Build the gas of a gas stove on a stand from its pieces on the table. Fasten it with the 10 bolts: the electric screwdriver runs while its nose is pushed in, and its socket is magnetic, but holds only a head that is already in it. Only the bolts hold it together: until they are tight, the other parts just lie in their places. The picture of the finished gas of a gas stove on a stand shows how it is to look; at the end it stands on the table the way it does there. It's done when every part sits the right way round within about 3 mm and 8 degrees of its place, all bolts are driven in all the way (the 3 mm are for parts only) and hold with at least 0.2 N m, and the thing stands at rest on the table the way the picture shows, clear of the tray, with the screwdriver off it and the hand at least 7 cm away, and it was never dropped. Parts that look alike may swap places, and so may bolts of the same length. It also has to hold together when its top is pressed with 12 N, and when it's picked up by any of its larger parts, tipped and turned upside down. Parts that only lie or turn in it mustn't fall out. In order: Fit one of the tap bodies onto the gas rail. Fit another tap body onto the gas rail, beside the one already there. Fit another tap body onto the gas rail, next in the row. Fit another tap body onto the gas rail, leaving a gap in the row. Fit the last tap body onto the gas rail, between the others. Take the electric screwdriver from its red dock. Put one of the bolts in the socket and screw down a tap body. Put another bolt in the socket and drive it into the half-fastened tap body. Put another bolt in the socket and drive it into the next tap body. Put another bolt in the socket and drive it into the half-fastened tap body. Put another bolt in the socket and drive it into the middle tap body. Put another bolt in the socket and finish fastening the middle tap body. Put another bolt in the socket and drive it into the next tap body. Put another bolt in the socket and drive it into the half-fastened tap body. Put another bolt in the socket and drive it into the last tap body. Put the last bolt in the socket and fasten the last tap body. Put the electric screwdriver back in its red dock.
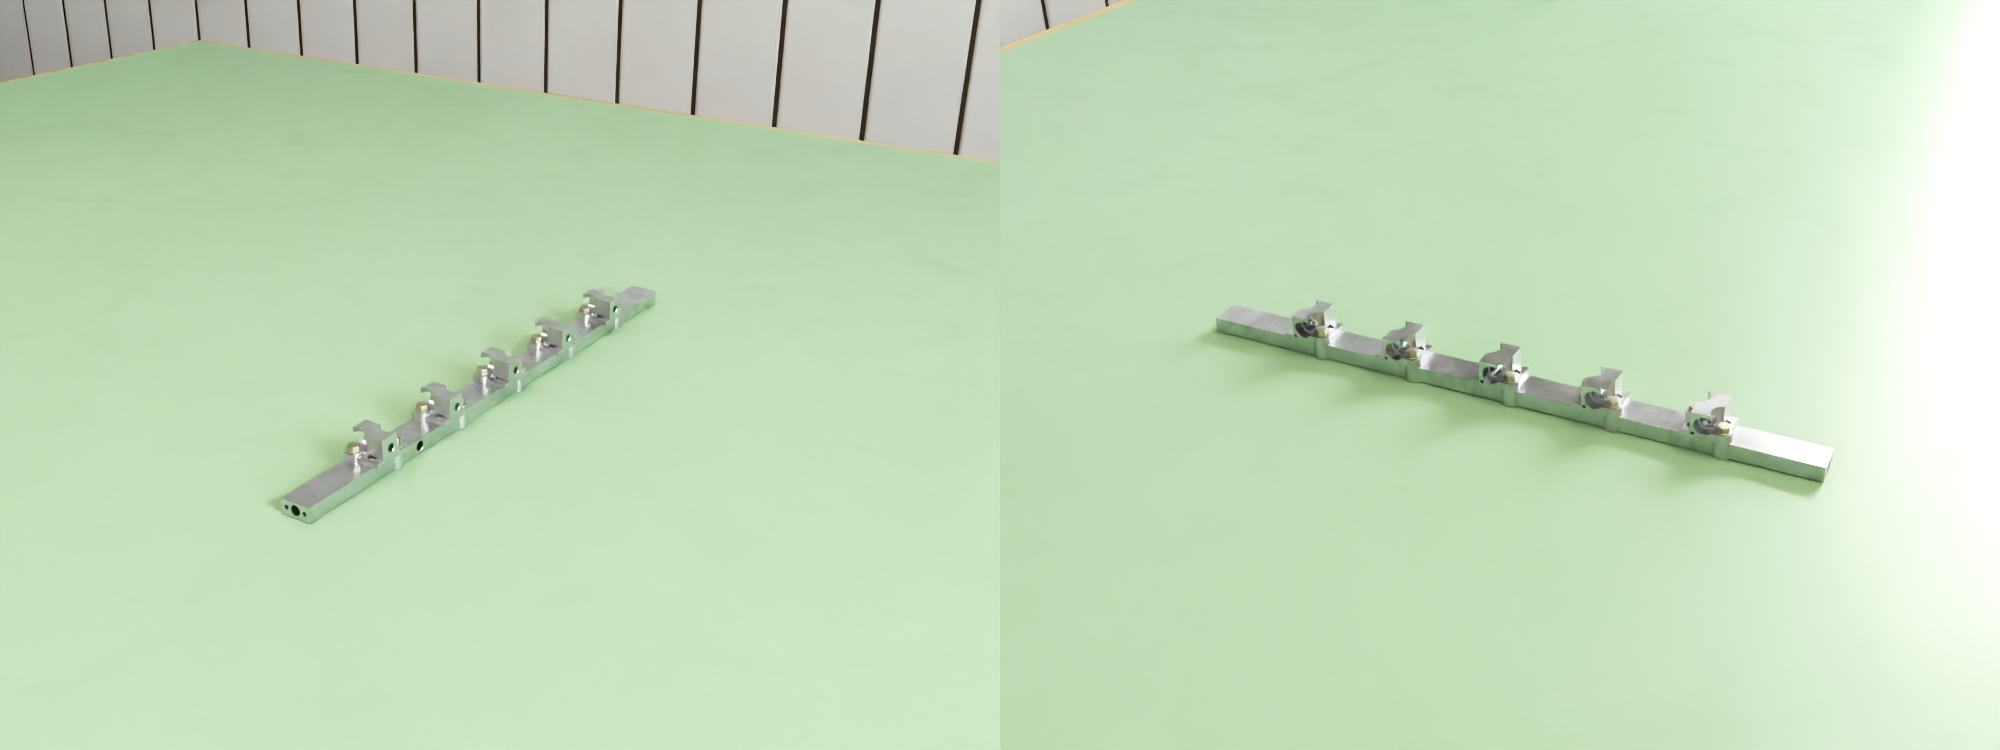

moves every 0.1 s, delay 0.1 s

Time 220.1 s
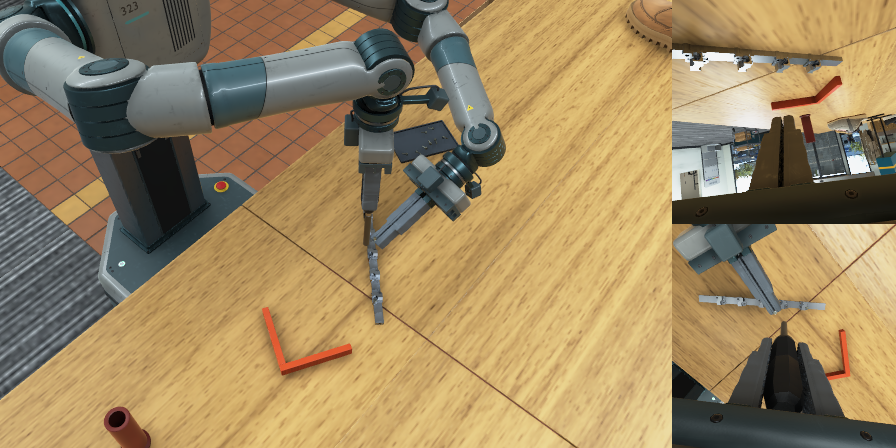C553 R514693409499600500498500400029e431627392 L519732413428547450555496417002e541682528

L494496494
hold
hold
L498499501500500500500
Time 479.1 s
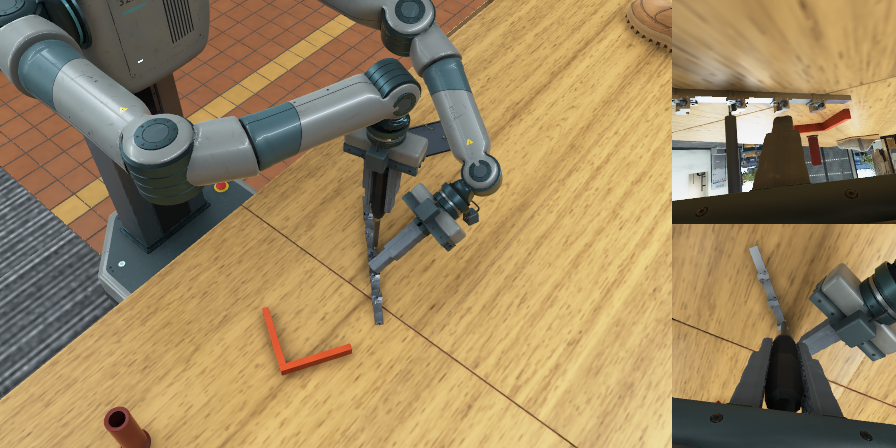C553 R520716425499600501591501458028e440653393 L518746410427553457551500414000e533678510

R499503500
R499502500
hold
hold
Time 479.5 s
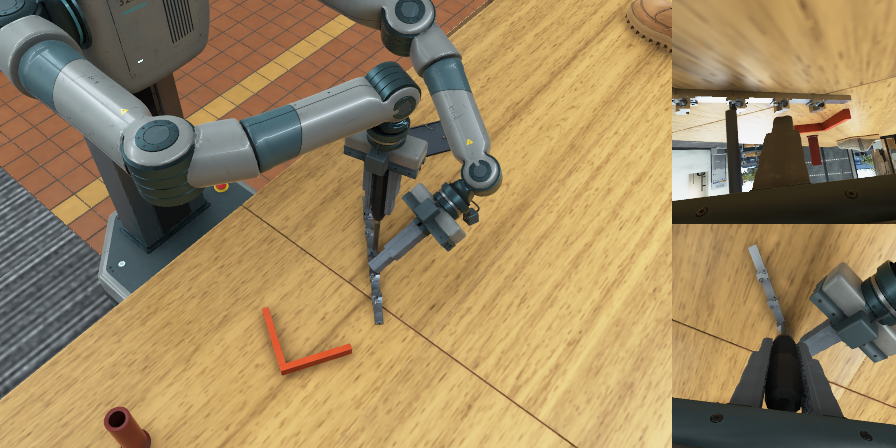C553 R520717425499600501591501458028e441654393 L518746410427553457551500414000e533678510

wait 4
R499500500
R499502501
R499505501
R499507501
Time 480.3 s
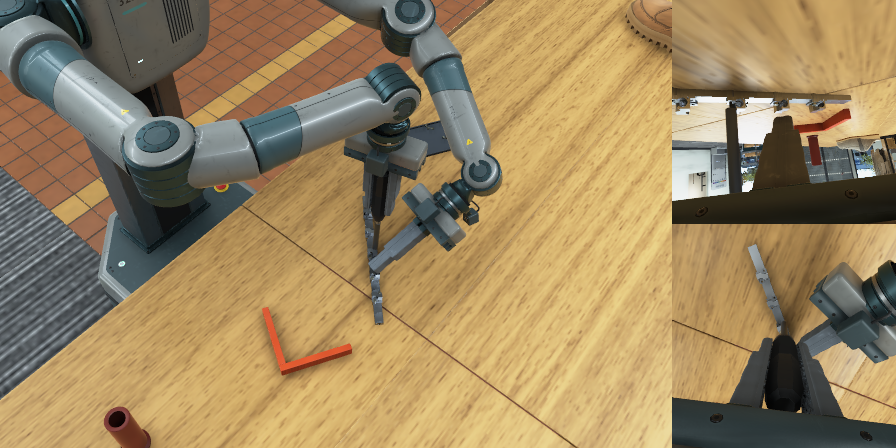C553 R520718425499600501591501458028e441654393 L518746410427553457551500414000e533678510

R499507501
R499508500
hold
hold
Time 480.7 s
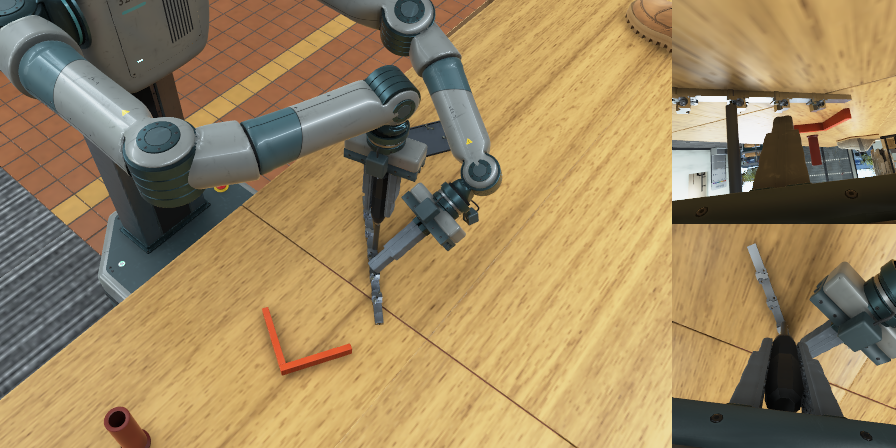C553 R520719425499600501591501458028e441655393 L518746410427553457551500414000e533678510

hold
hold
R498504501
hold
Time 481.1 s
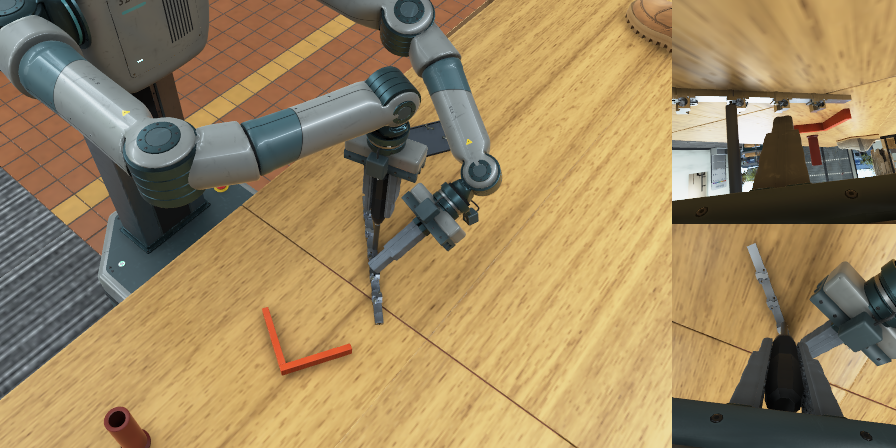C553 R520720425499600501591501458028e441655393 L518746410427553457551500414000e533678510

R498504500 L499501500
R498505500 L499503500
L499504500
L499504500
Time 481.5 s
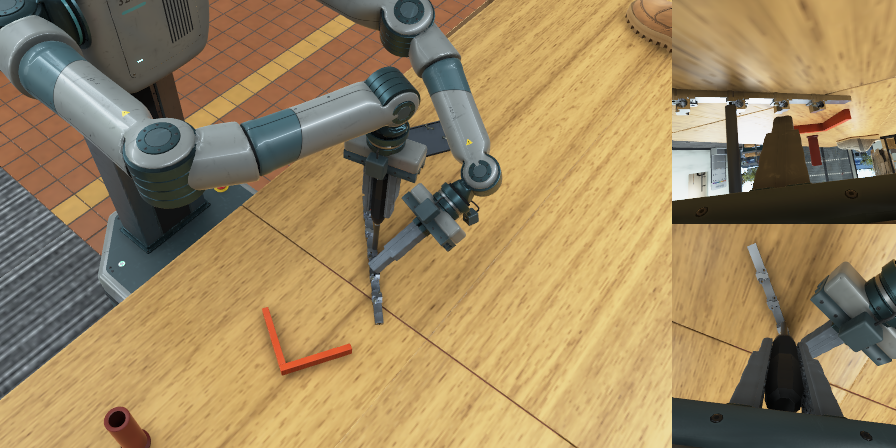C553 R520720425499600501591501458028e441655393 L518746410427553457551500414000e533678510

L499503500
L498504501
L498504501
L498505501
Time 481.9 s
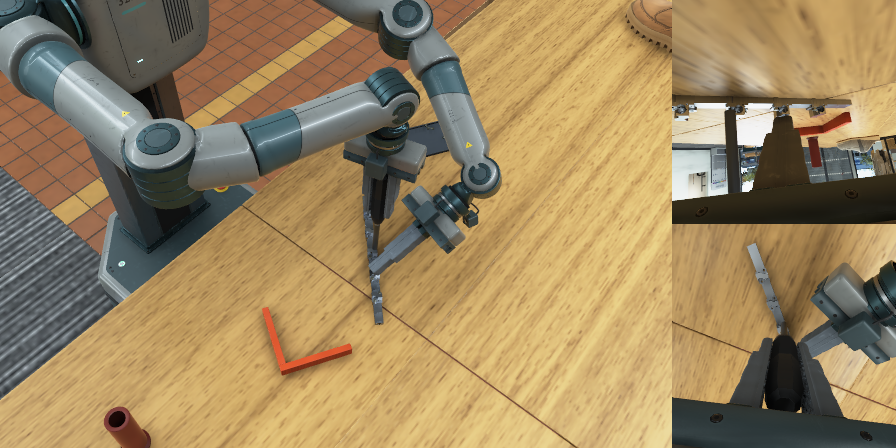C553 R520720425500600501591501458028e441655393 L518748410427553457551500414000e532680509

L498506501
L498508501
hold
hold
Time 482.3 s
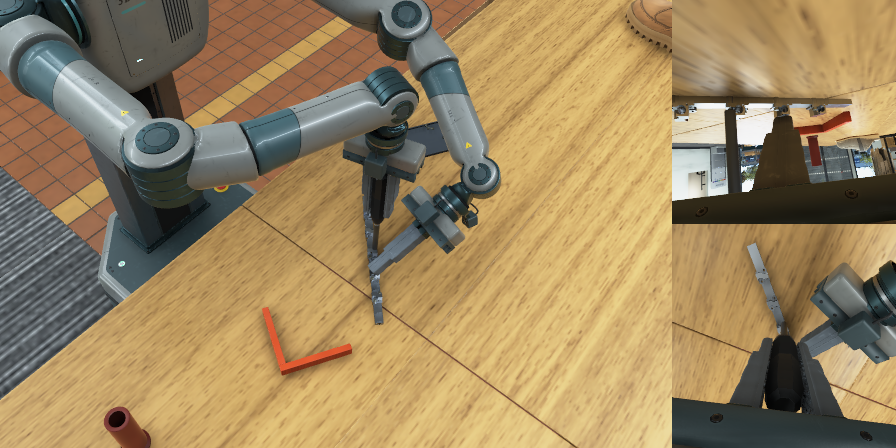C553 R520720425500600501591500458028e441655393 L518748410426552456551500414000e532680509

hold
hold
hold
R499504500
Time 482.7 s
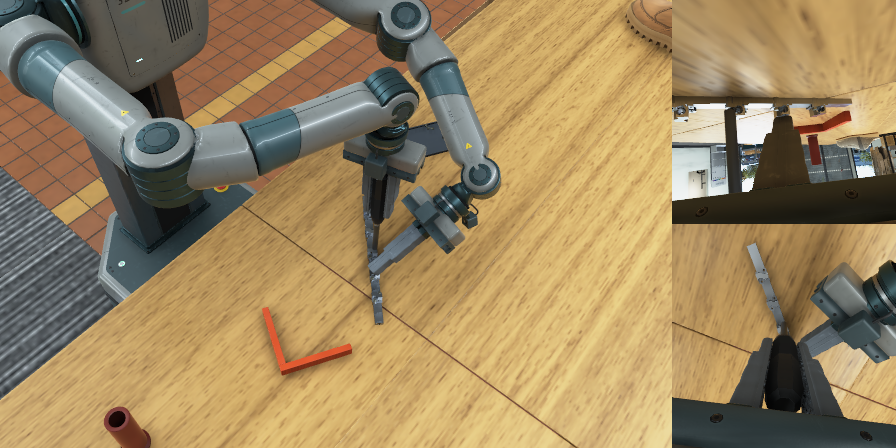C553 R520720425500600501591501458028e441656393 L518748410426551456551500414000e532681509

R499504500
hold
hold
R499504500
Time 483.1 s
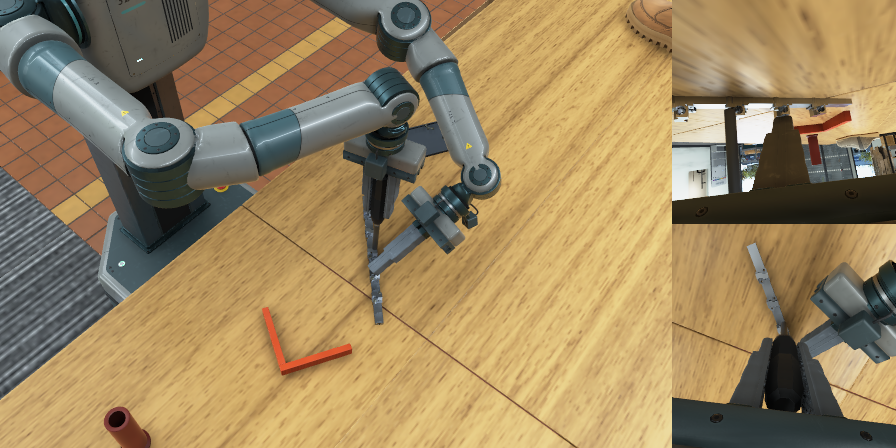C553 R520720425500600501591501458028e441656393 L518748410426551456551500414000e532681509

hold
hold
R499504500
hold
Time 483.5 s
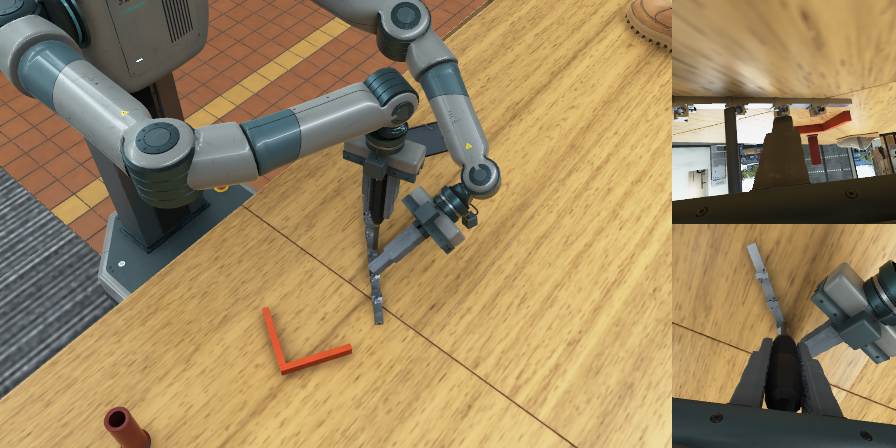C553 R520720425500600501591501458028e441656393 L518748410426551456551500414000e532681509

hold
hold
hold
hold
